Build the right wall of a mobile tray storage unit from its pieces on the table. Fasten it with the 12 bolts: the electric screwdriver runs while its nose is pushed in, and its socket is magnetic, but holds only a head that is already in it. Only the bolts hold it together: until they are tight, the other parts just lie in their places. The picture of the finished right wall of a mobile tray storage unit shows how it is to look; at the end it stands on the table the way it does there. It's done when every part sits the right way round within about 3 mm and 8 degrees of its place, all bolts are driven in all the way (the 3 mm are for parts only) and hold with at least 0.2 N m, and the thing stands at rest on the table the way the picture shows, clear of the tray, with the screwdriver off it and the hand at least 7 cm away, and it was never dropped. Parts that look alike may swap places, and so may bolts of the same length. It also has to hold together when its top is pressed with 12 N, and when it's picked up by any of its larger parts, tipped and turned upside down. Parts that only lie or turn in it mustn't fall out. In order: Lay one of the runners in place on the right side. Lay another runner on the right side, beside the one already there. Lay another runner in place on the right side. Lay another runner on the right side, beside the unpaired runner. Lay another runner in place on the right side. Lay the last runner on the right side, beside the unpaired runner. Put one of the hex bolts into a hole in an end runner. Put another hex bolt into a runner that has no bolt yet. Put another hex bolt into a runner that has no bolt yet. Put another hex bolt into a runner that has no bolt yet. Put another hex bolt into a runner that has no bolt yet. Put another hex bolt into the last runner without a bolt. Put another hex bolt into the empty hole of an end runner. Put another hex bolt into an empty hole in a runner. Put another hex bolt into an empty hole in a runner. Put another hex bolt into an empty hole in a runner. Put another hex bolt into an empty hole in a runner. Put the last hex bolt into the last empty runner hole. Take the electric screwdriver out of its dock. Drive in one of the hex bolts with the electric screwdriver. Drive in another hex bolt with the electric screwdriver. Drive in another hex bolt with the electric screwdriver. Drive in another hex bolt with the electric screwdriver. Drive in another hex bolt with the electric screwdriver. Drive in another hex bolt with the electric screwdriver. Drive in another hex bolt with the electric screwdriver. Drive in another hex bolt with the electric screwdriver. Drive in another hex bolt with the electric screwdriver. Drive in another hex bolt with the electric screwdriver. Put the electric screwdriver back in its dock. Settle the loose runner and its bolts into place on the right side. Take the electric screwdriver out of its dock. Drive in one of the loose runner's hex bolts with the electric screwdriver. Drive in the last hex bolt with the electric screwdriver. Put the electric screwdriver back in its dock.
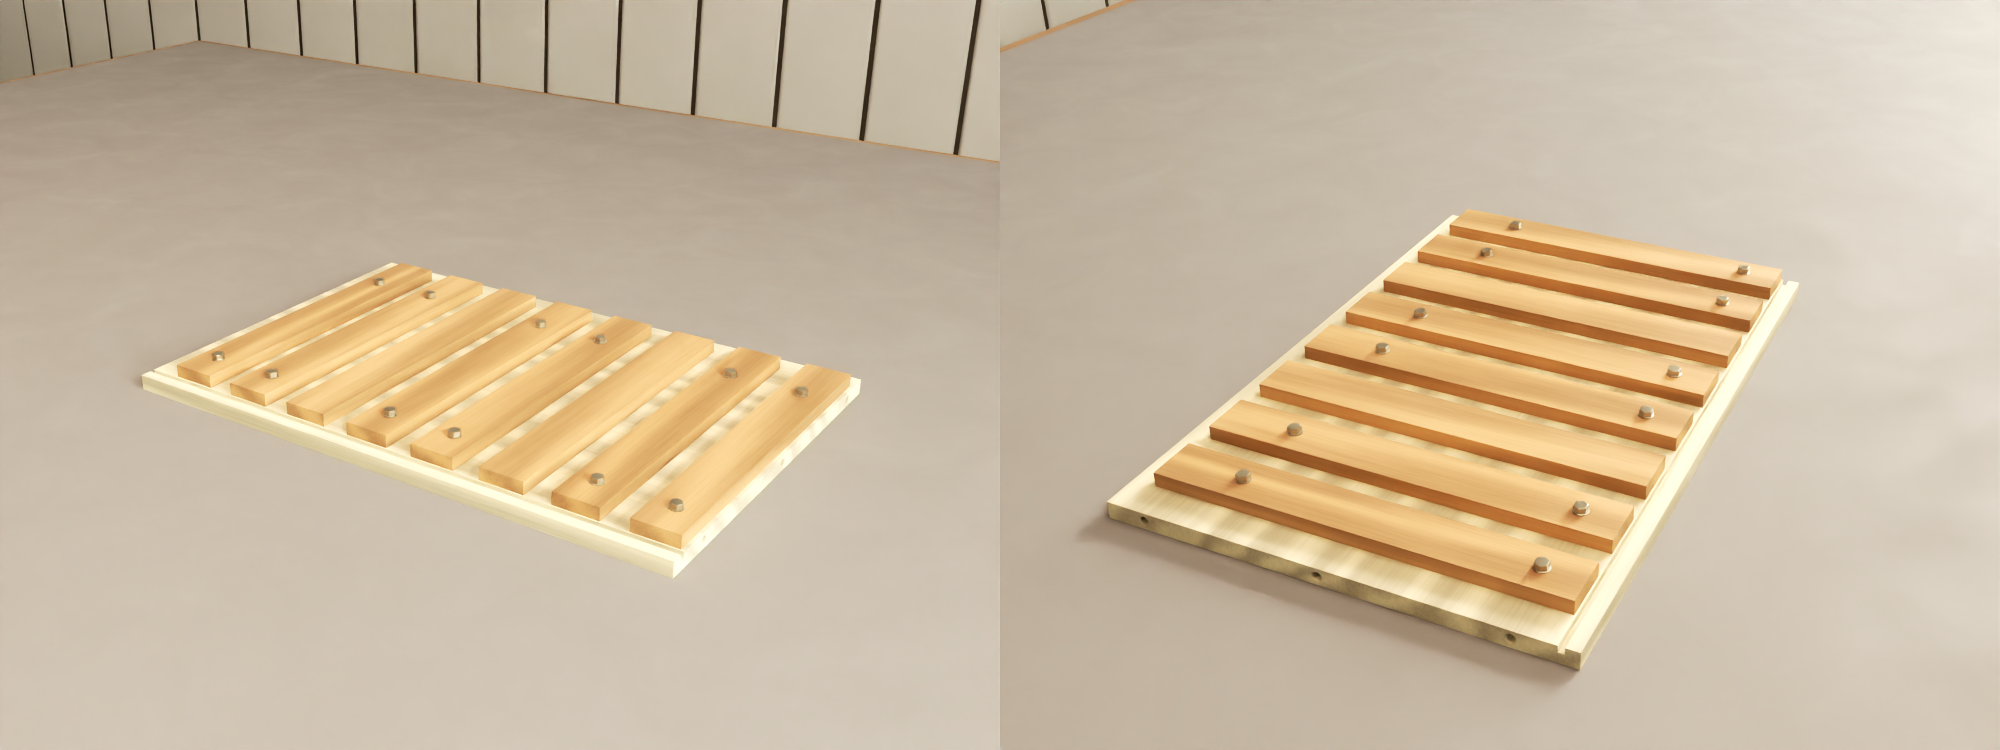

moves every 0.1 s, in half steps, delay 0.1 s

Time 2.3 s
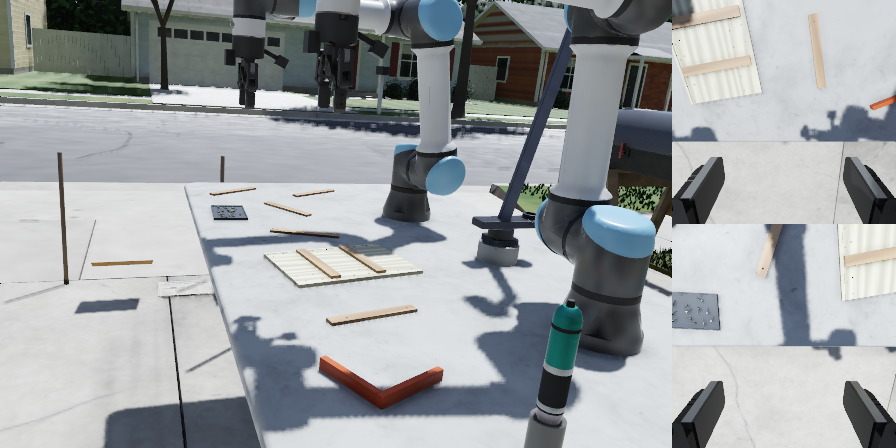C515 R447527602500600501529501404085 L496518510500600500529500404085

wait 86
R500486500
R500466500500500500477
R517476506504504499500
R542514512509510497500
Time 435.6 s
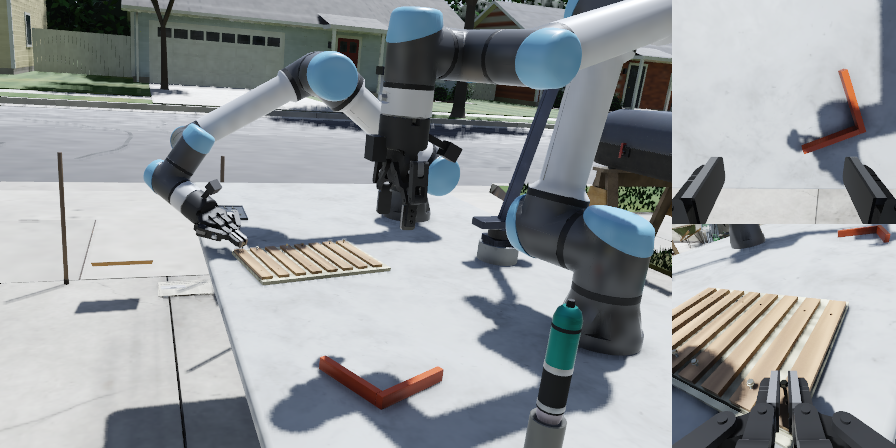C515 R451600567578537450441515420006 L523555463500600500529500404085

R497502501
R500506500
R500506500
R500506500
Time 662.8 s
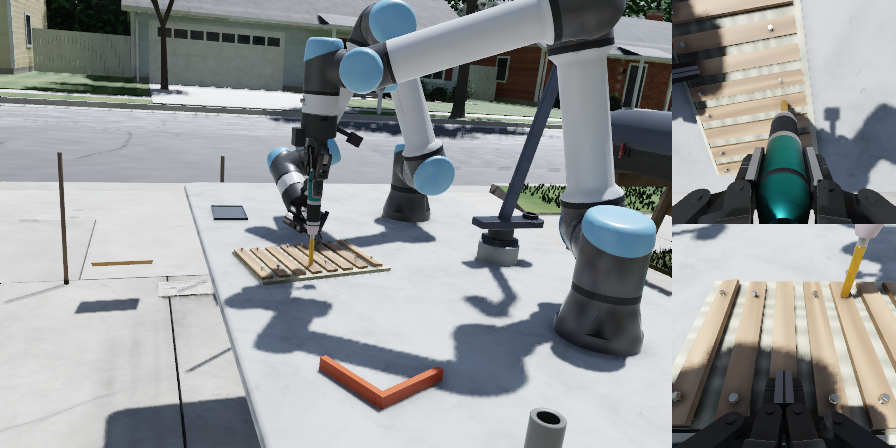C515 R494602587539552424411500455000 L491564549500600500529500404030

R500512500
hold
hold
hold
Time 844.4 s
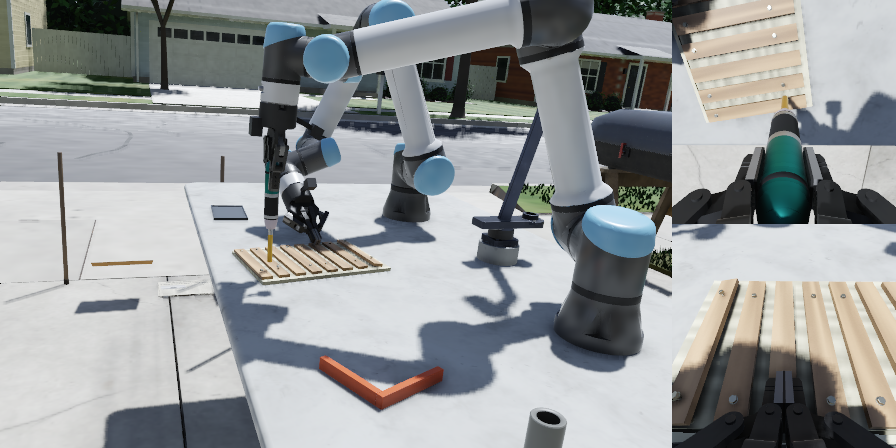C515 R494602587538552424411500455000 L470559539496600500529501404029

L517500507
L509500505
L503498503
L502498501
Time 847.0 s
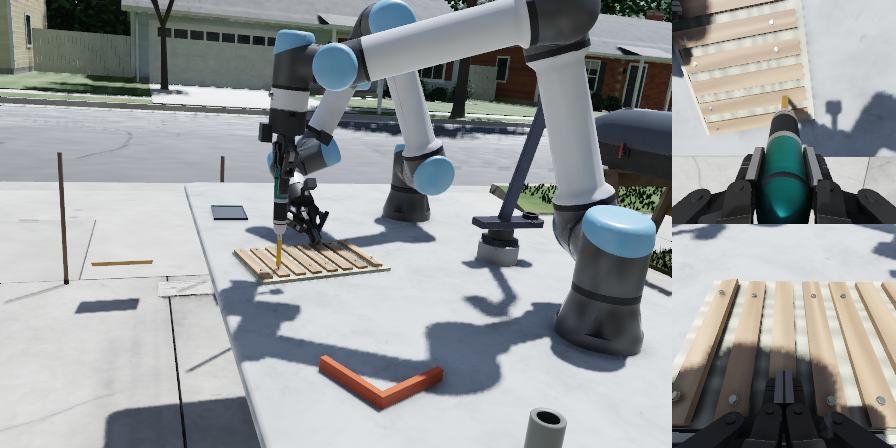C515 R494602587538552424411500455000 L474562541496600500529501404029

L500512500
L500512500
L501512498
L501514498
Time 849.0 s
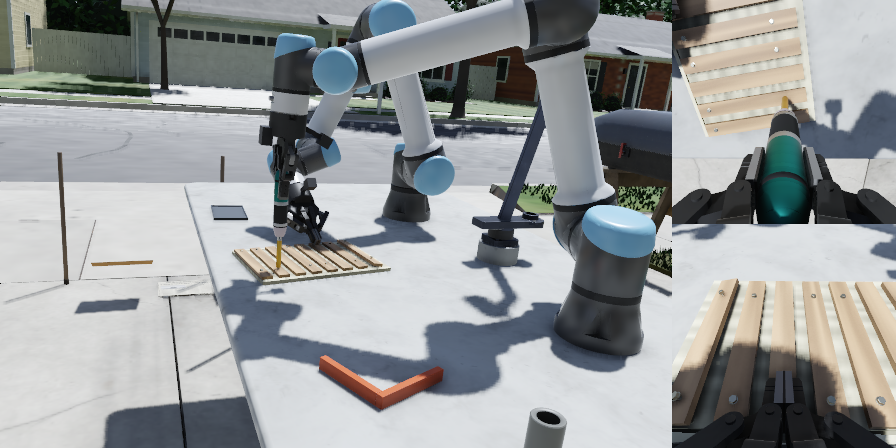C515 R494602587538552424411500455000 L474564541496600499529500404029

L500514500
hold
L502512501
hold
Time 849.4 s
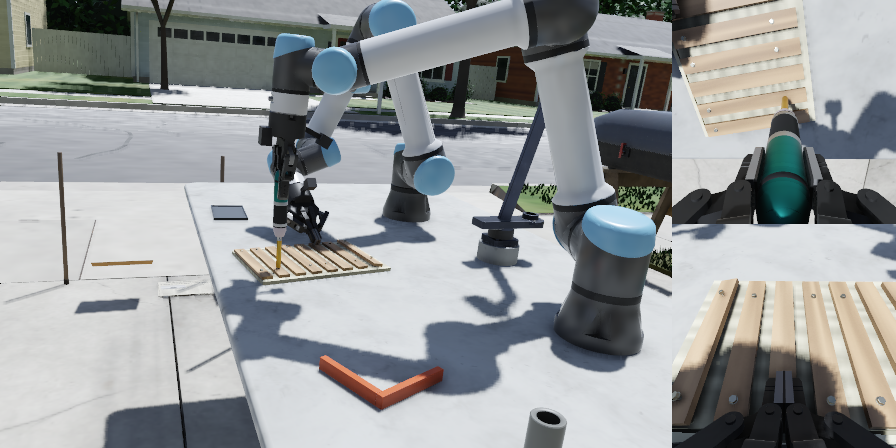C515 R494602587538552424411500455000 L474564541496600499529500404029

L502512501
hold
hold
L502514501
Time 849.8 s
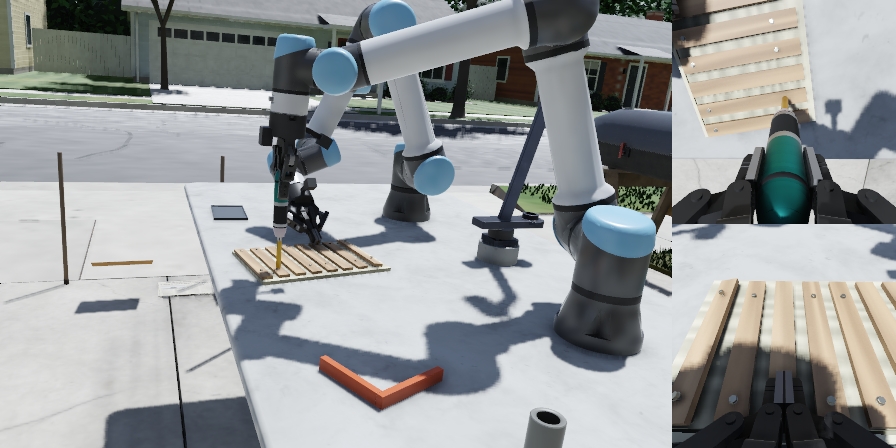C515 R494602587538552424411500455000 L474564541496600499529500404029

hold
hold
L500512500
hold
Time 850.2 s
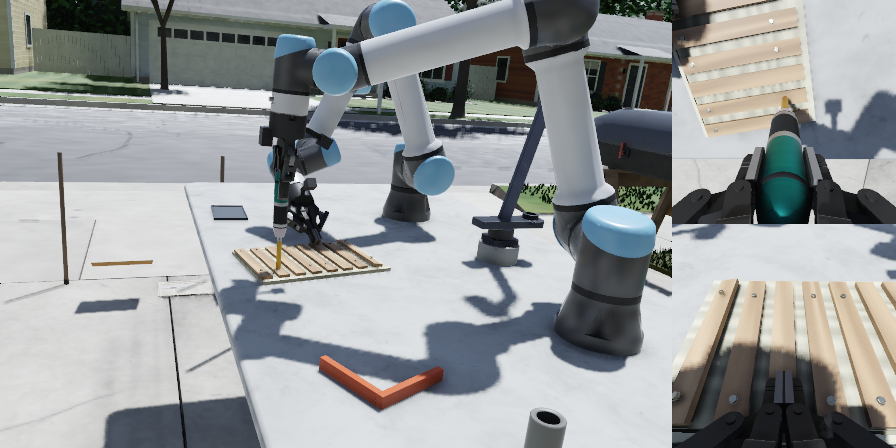C515 R494602587538552424411500455000 L474564541496600499529500404029

hold
L502512501
hold
L502512501
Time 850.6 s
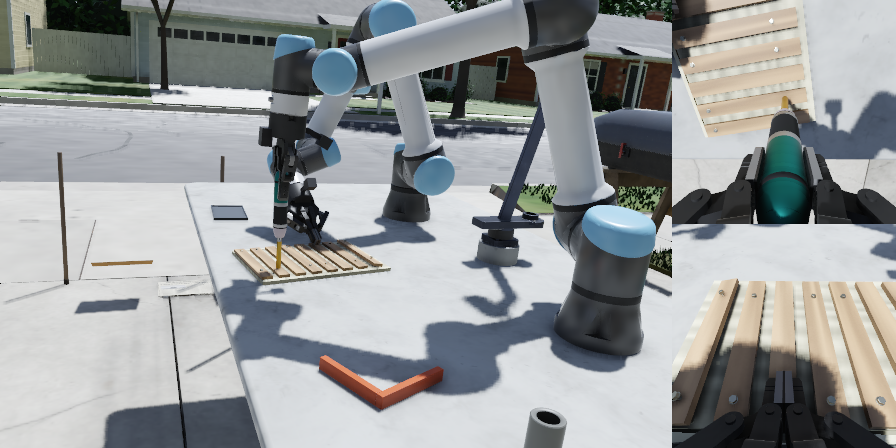C515 R494602587538552424411500455000 L474564541496600499529500404029

hold
hold
L500514500
hold
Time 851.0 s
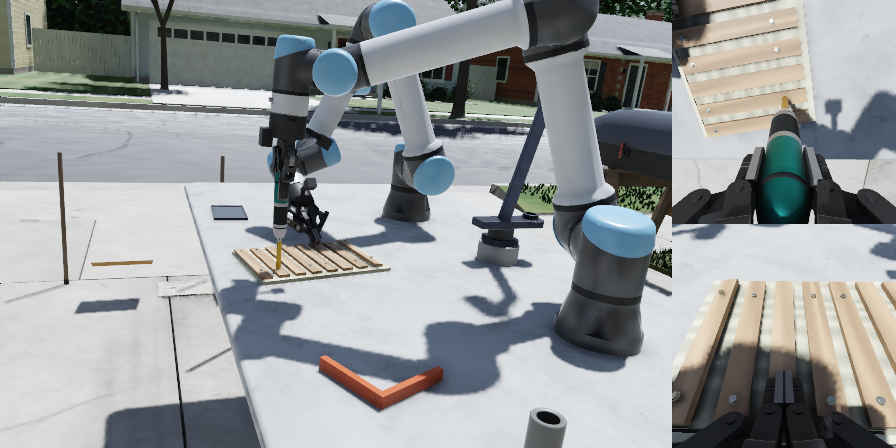C515 R494602587538552424411500455000 L474564541496600499529500404029

L502512501
hold
hold
hold
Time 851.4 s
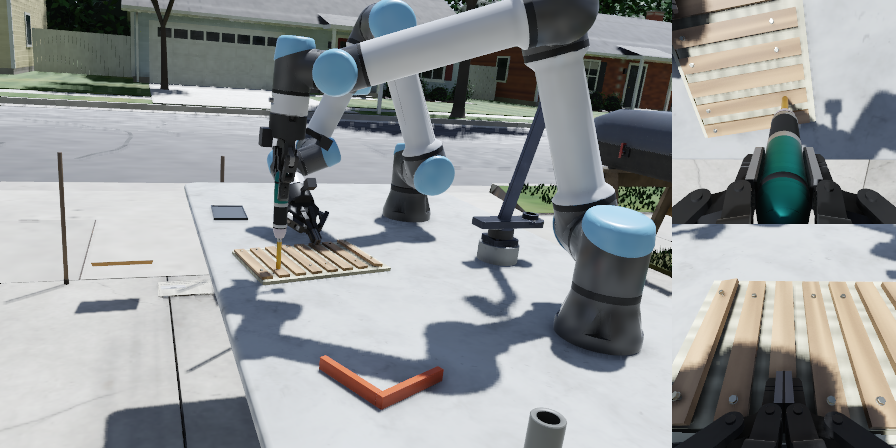C515 R494602587538552424411500455000 L474564541496600499529500404029

L500512500
L500514500
hold
L502512501
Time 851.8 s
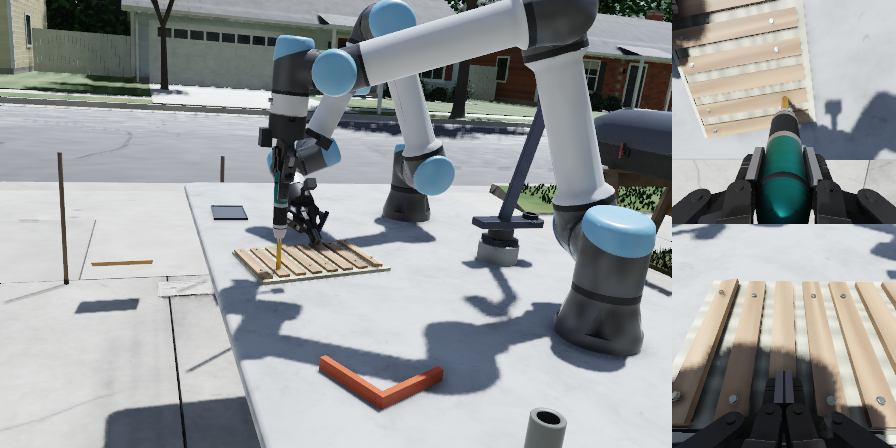C515 R494602587538552424411500455000 L474564541496600499529500404029

hold
hold
hold
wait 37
R502512501502500501514
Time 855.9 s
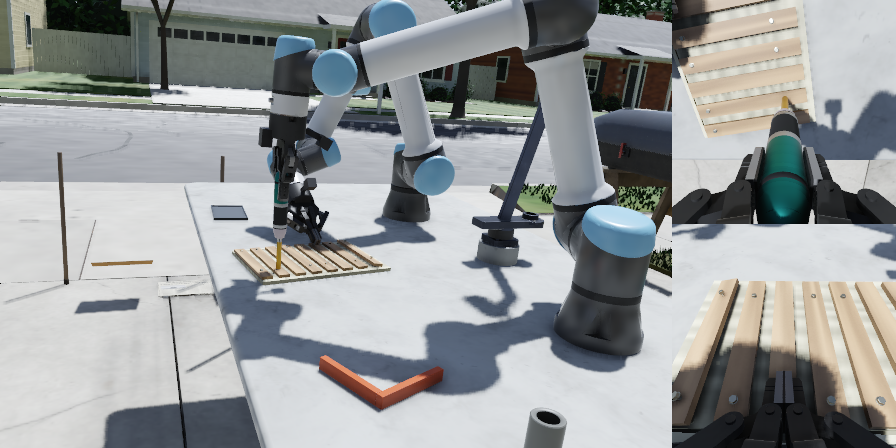C515 R494602587538552424411500455000 L474564541496600499529500404029

hold
R506512500504500499496
R503512499
hold
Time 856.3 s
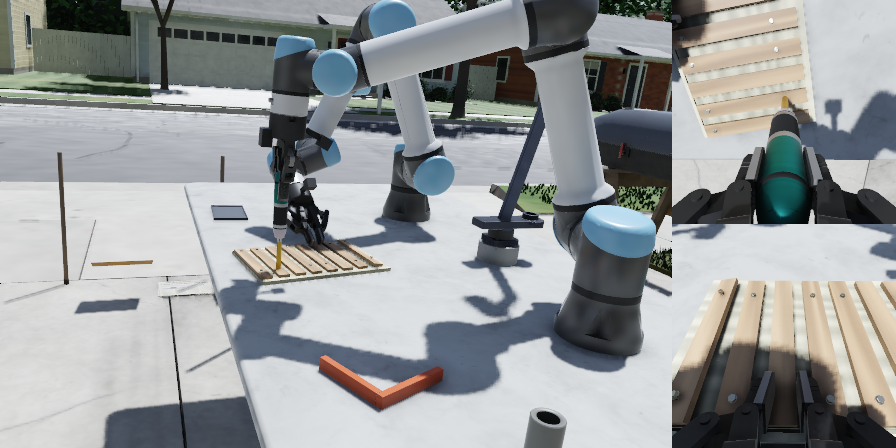C515 R494602587538552424411500455020 L474564541496600499529500404029

hold
R504510501500500500497
hold
R504510499
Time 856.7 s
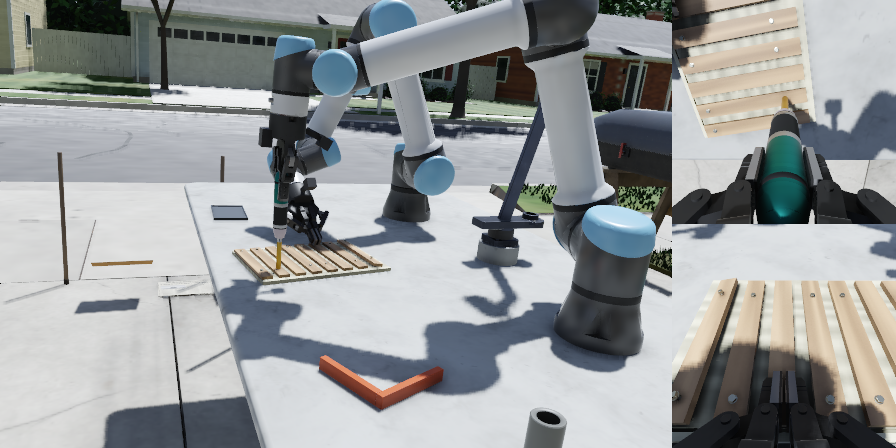C515 R494602587538553424411500455000 L474564541496600499529500404029

R504494499
R507476498506498500513
R521460488521490499500
R539460477540484498500
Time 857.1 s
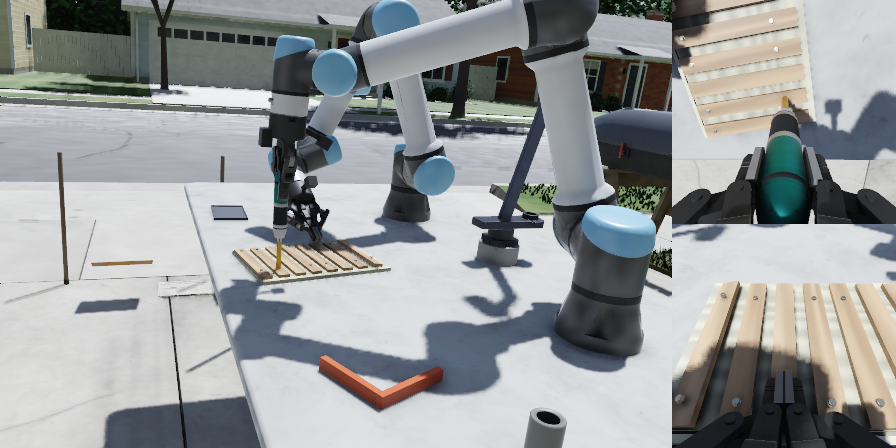C515 R495600587538554425411501455000 L474564541496600499529500404029

R553470467553482505500
R560484463560482511500
R565492460563486518500
R564494458560492528500
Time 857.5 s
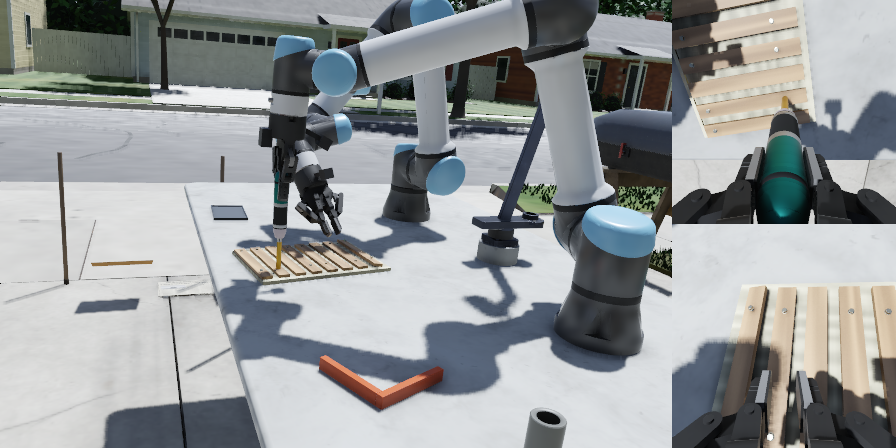C515 R505594581544577454417516447019 L474564541496600499529500404029

R560498458552498536500
R555504461542502541500
R552508464531504541500
R543508472522504536500
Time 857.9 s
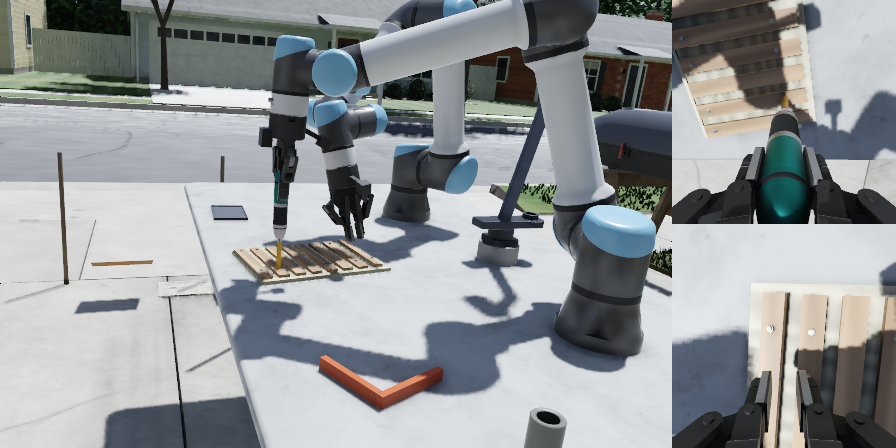C515 R518594572523597490414516452019 L474564541496600499529500404029

R532512479512504527500
R523516486506504521500
R513518494503502511500
R503518497
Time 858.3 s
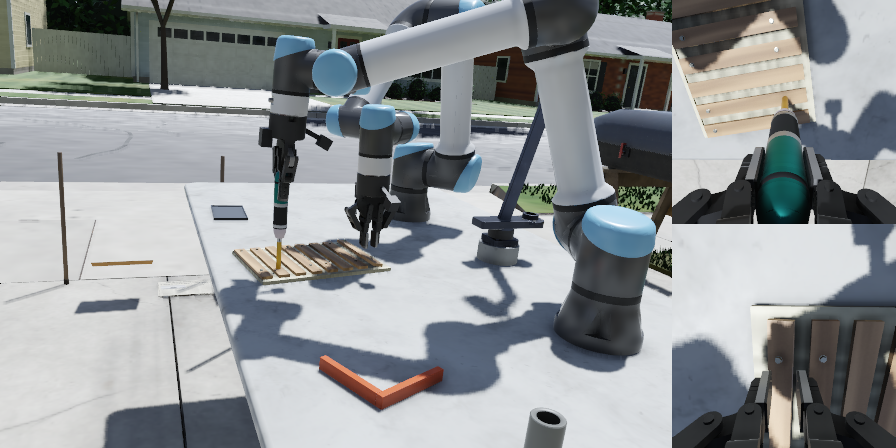C515 R525596567501600501410501456019 L474564541496600499529500404029

R500514500
R500510500
R500506500
R500504500
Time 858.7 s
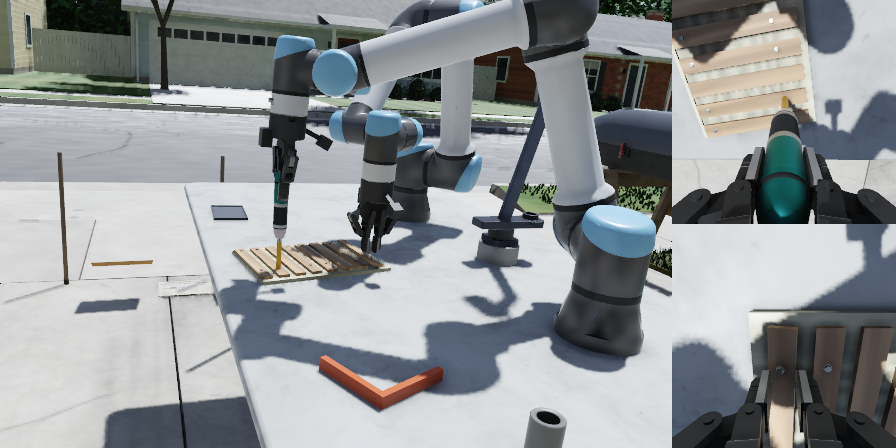C515 R526599567499600502410500456019 L474564541496600499529500404029

R500502500
hold
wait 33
R500500500500500500495
R503500499
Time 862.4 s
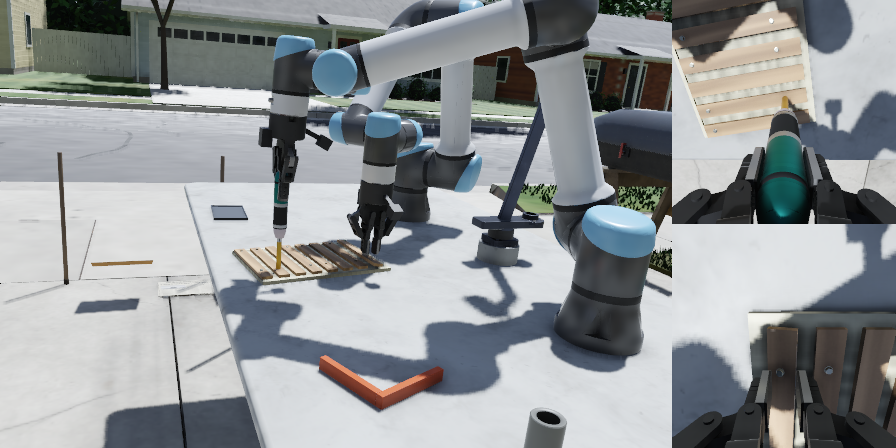C515 R526600567500600502410500456019 L474564541496600499529500404029

R505500497
hold
hold
R500502500
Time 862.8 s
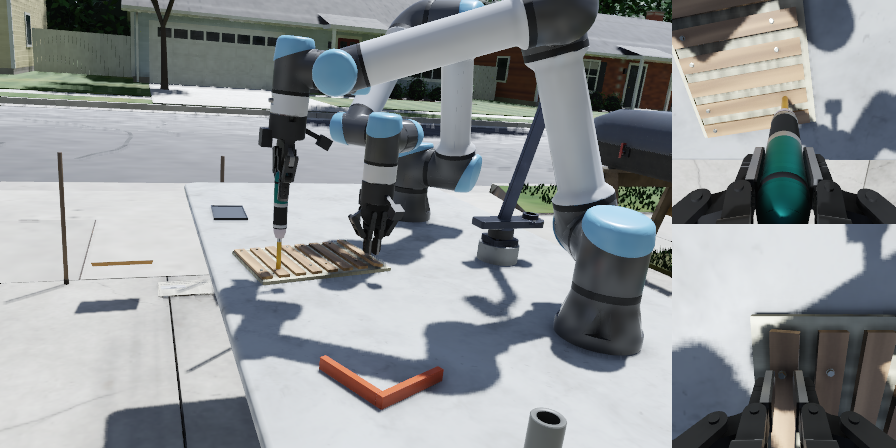C515 R527600566499600502410500456014 L474564541496600499529500404029

R500506500
R500508500
R500506500
R500504500
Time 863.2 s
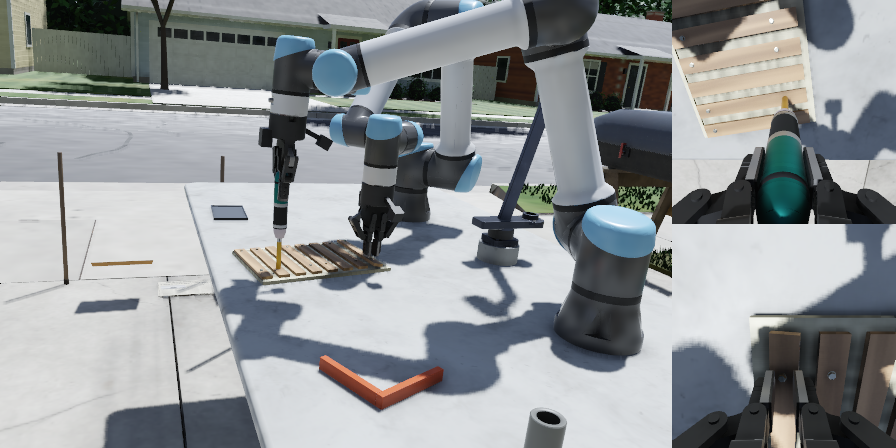C515 R527601566500600502410500456014 L474564541496600499529500404029

R500504500
R500504500
hold
R500502500
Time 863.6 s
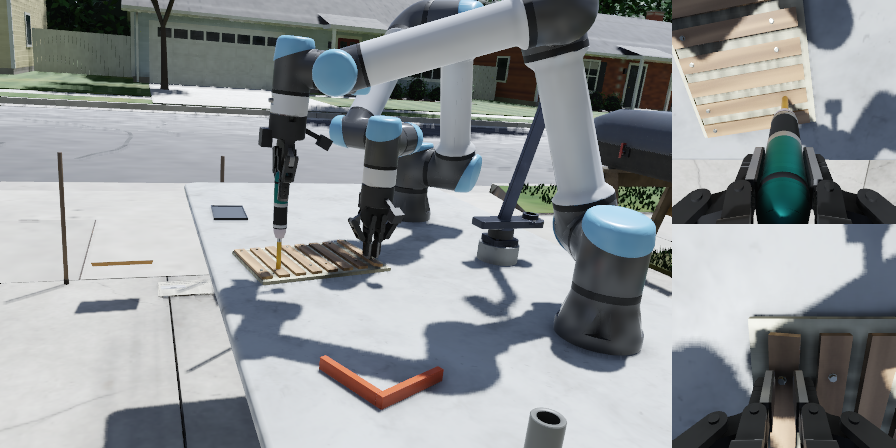C515 R527602566500600502410500456014 L474564541496600499529500404029

hold
hold
R500500500500500500486
hold
R498500499
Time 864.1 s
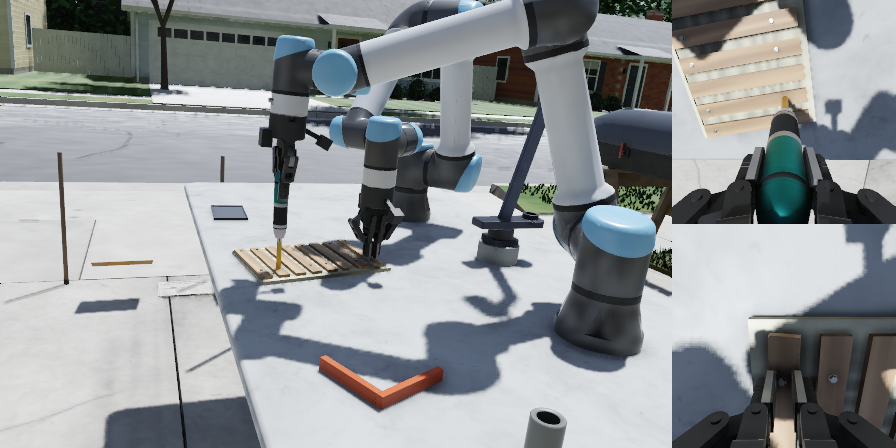C515 R527602566500600502410501456006 L474564541496600499529500404029

hold
hold
hold
hold
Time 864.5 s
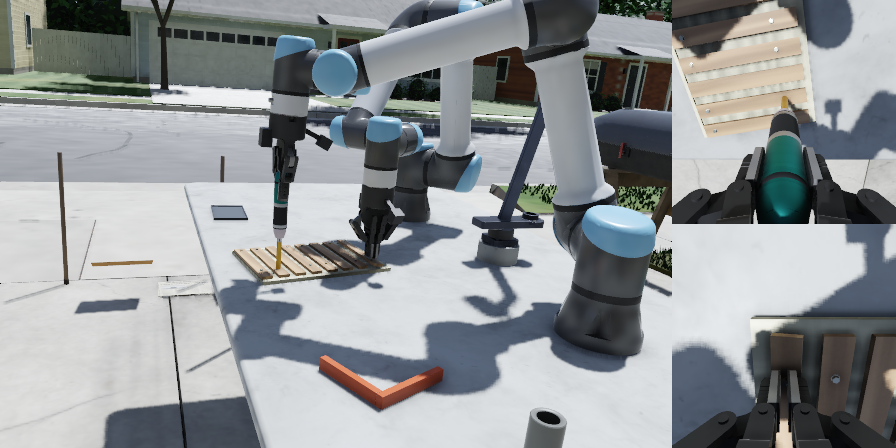C515 R527602566500600502410501456005 L474564541496600499529500404029

hold
R496500499
hold
R494500498
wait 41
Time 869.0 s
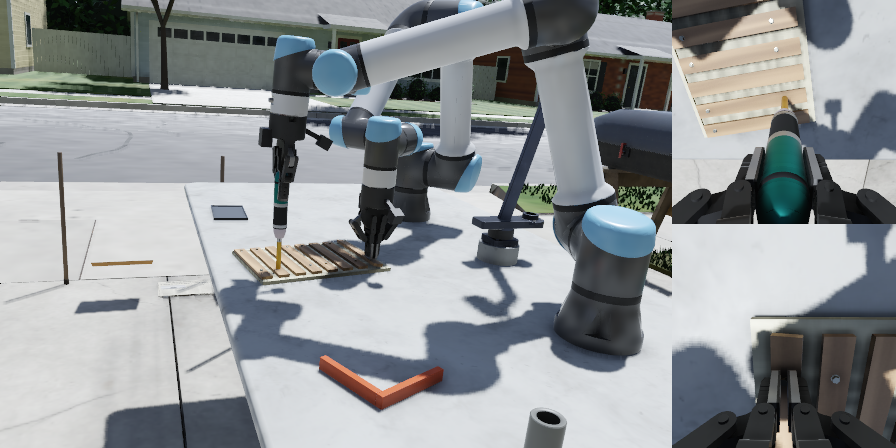C515 R527602566500600502410501456005 L474564541496600499529500404029

R496500499
R500500500500500500514
R500500500500500500510
hold
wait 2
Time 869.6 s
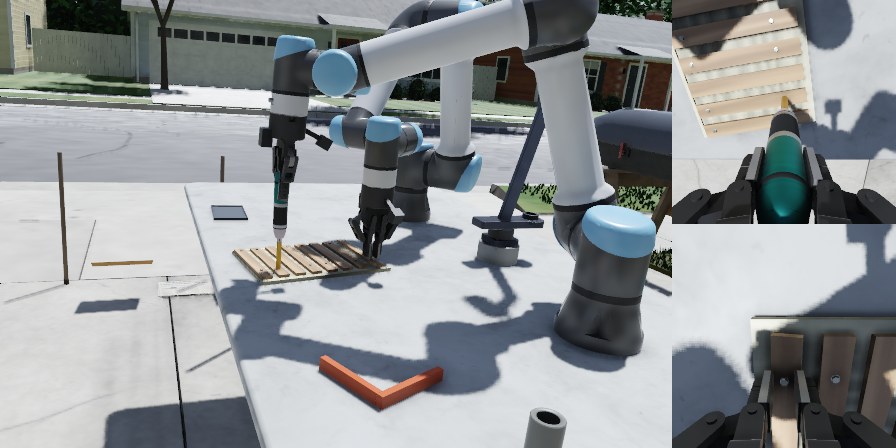C515 R527602566500600502410501456016 L474564541496600499529500404029

R502500501499500504500
R502500501496500507500
R501500503494500513500
R501500503491500516500
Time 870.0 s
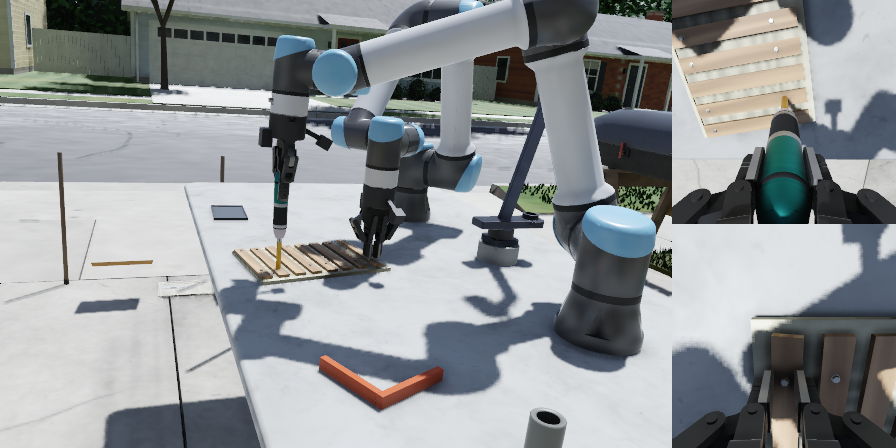C515 R527602566498600500410498456016 L474564541496600499529500404029

R502500501491500516500
R502500501493500517500
R499500502494500513500
R499500502495500509500
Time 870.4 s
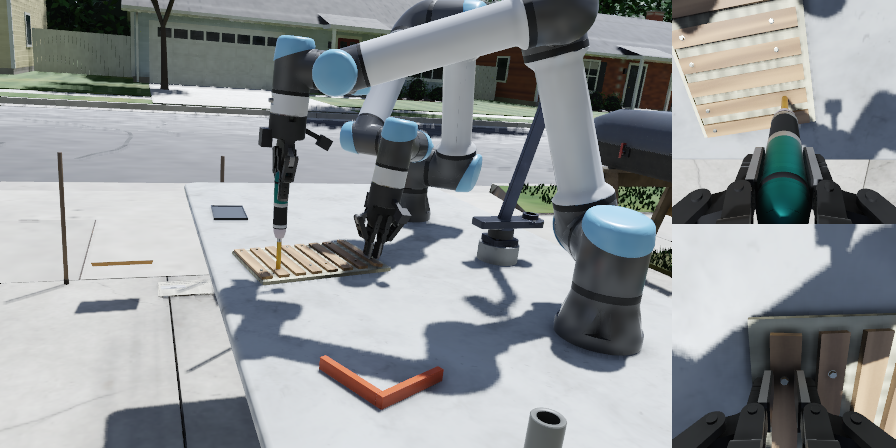C515 R527602567486599494411485456016 L474564541496600499529500404029

R502500501496500505500
R501500498498500506500
R500500500499500504500
hold
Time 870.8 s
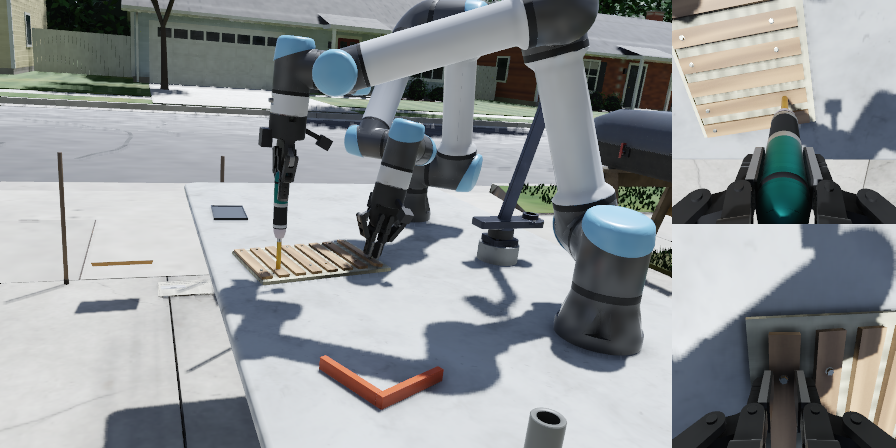C515 R527602567481598491412479457016 L474564541496600499529500404029

R500500500
R500500500499500502500
R500502500
hold
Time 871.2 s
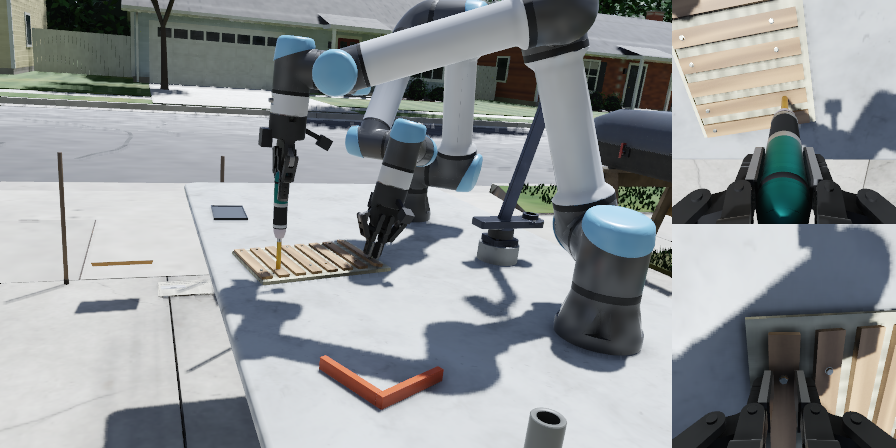C515 R527602567480597491413478457016 L474564541496600499529500404029

hold
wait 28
R500500500501500498484
hold
hold
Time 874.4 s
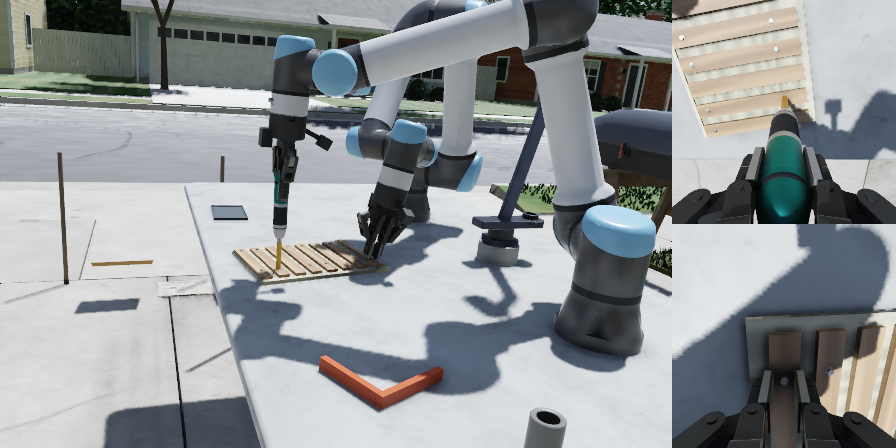C515 R527602567480598491412478457011 L474564541496600499529500404029

hold
hold
hold
hold
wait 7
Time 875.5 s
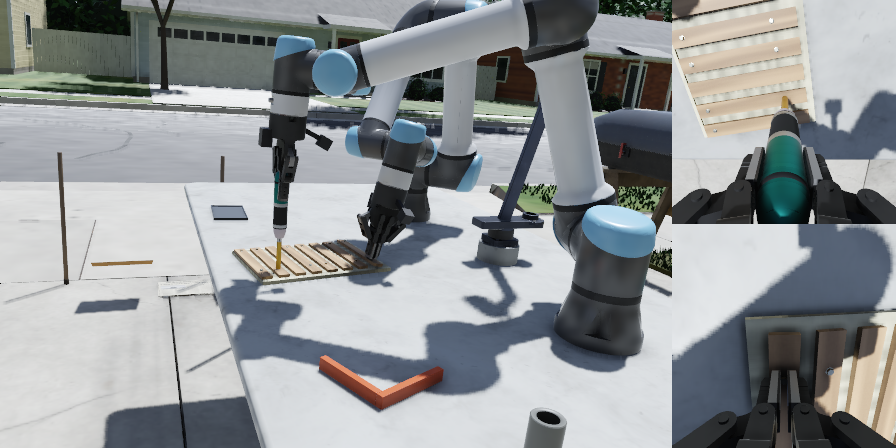C515 R527602567480598491412478457005 L474564541496600499529500404029

hold
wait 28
R500500500501484503500
R500500500507462504500
R500500500511452506500
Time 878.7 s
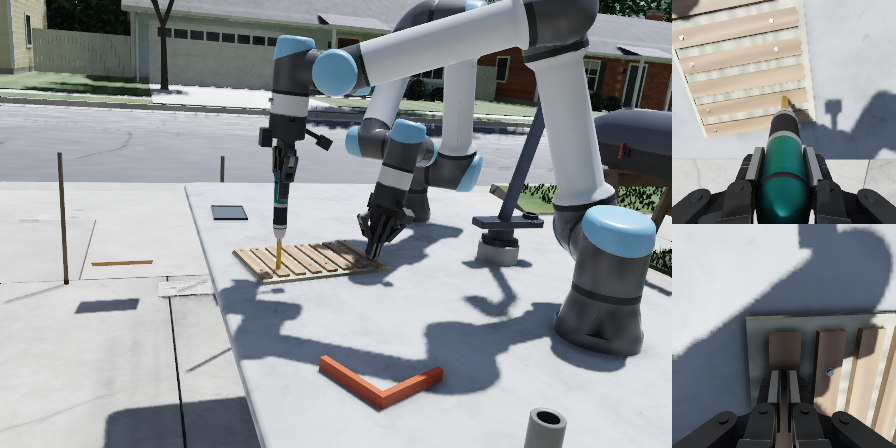C515 R527602567480597491415478453005 L474564541496600499529500404029

R500500500511448506500
R500500500511450506500
R500500500511450504500
R500500500511450504500
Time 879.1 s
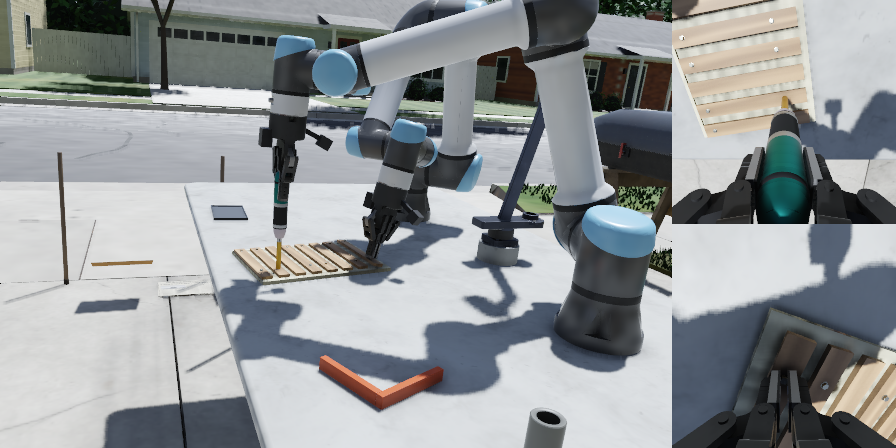C515 R527602567479597491439480424005 L474564541496600499529500404029

R502500501509450505500
R502502501509450505500
R502502501511452504500
R502502501511450504500
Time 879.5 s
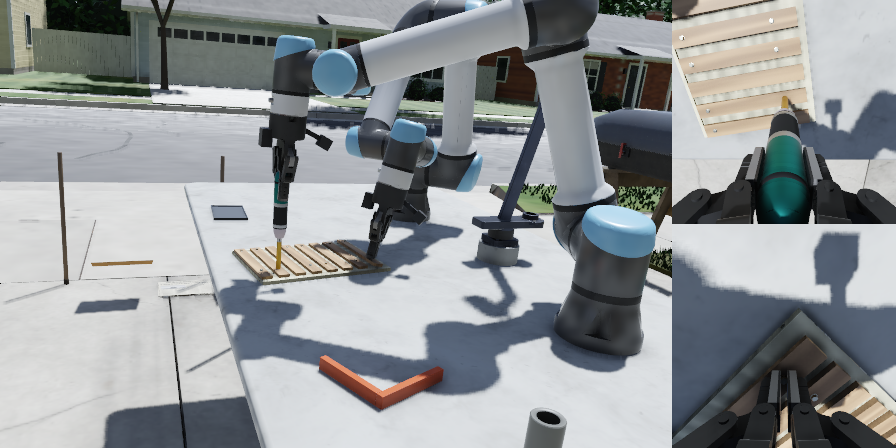C515 R527602567480597490472485405005 L474564541496600499529500404029

R501502503511450506500
R499500502511450506500
R499500502511450506500
R499500502511450506500
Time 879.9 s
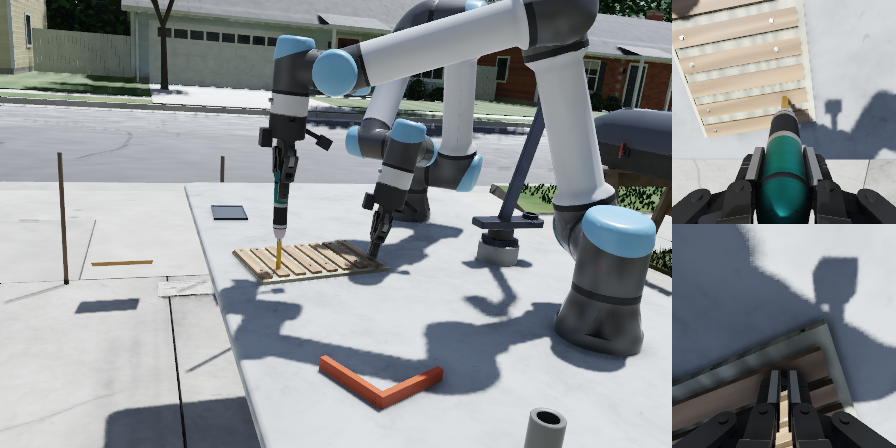C515 R527602567480598491510493401005 L474564541496600499529500404029

R501500503511450506500
R501502503511452506500
R499502502511454506500
R499502502508468502500
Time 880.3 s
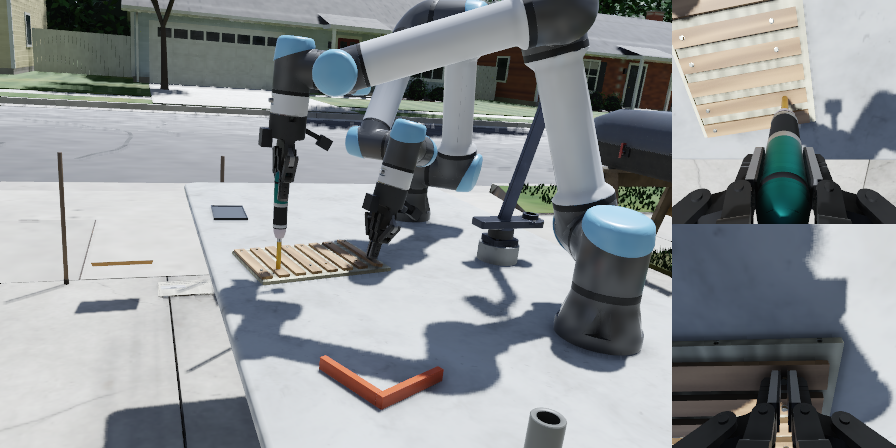C515 R527602567480597491546501411005 L474564541496600499529500404029

R499502502504488501500
hold
hold
hold
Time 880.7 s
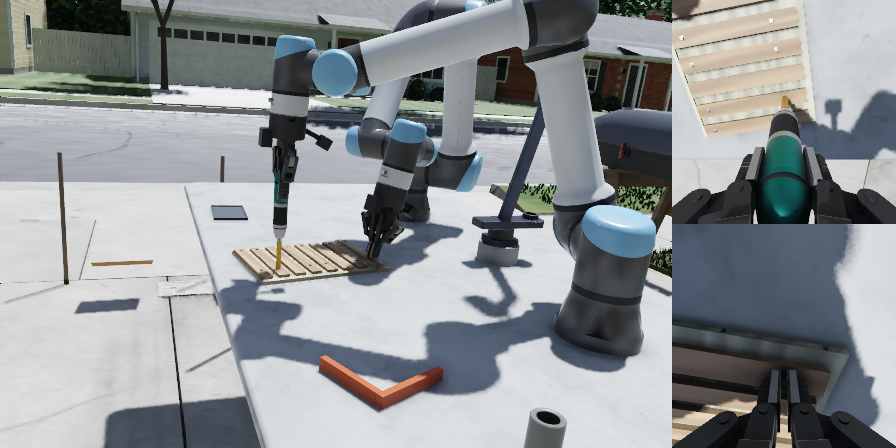C515 R527602567480598491559505419005 L474564541496600499529500404029

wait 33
R499502502500502500514
R499502502500502500510
hold
hold
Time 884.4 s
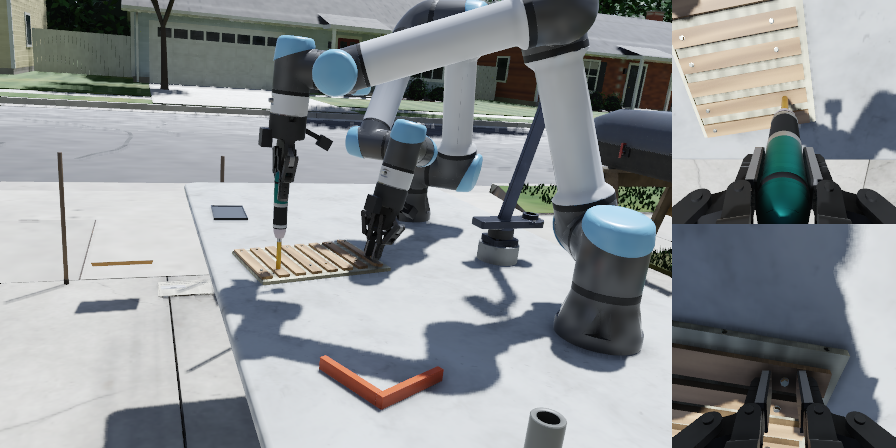C515 R527602567480598491559505419019 L474564541496600499529500404029

R500498500500500500500
hold
hold
hold
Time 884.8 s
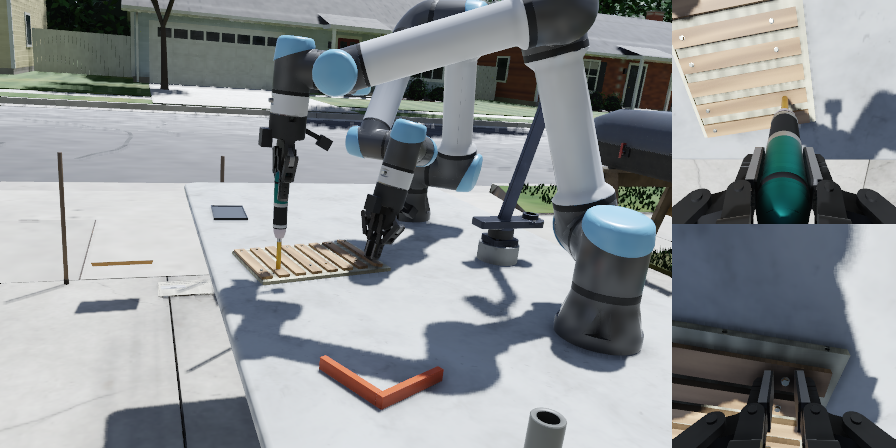C515 R527602567480598491558505419016 L474564541496600499529500404029

hold
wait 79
R500500500500500500484
hold
hold
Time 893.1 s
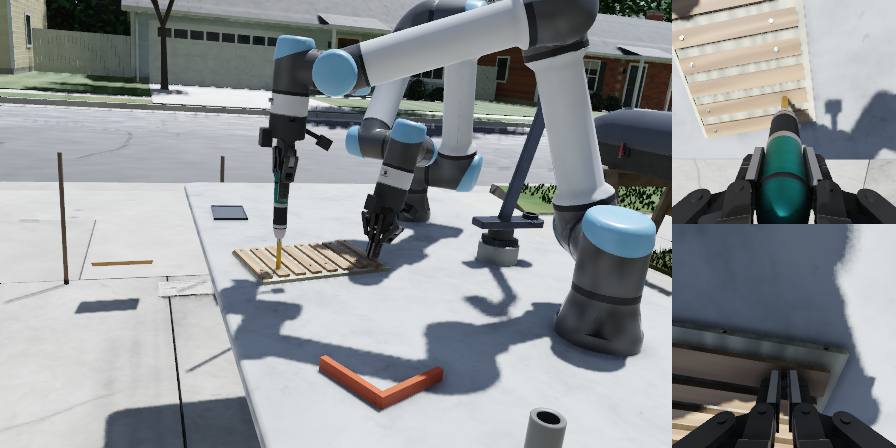C515 R527601567480598491558505419004 L474564541496600499529500404029

hold
hold
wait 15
R498506499500498500500
R498506499502490501500
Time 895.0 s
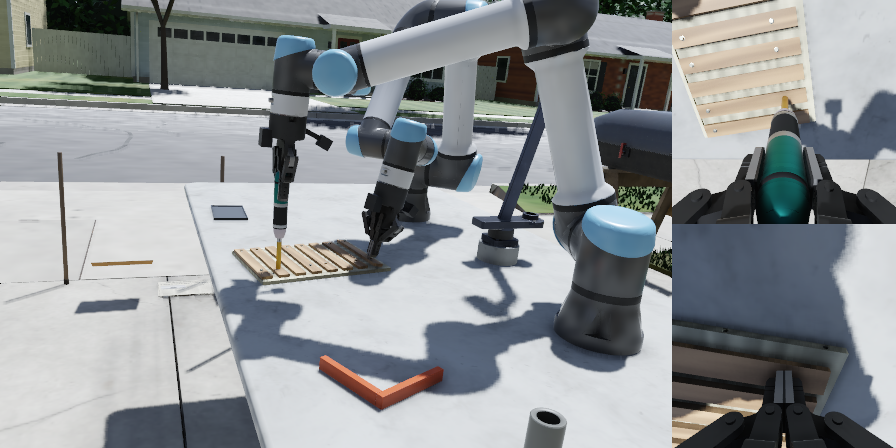C515 R527601567480598491558505419000 L474564541496600499529500404029

R498504499504482501500
R500504500506478502500
R499504502505476504500
R499506502505476504500
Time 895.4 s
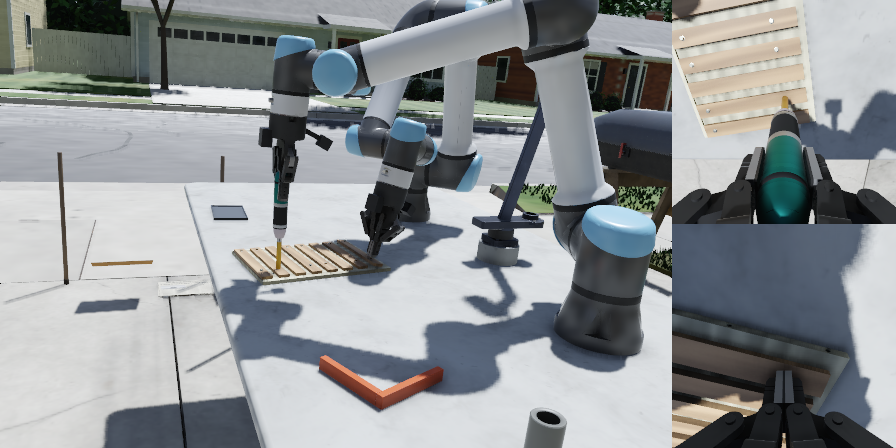C515 R527601567480598491567507426000 L474564541496600499529500404029

R500504500504480501500
R500504500504488501500
hold
hold
